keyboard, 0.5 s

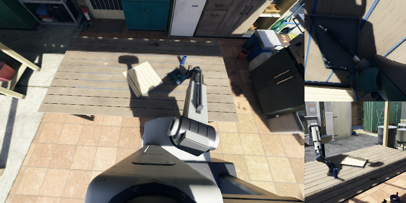R 191 841 569, -98 9 15, 6 98 -20, 0, tips 35 65 102, 18 32 74, 5 29 74, -8 26 68, -19 27 69. Base. Camera 884, 0 93 36, 100 0 0

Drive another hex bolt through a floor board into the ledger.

> d2 w11
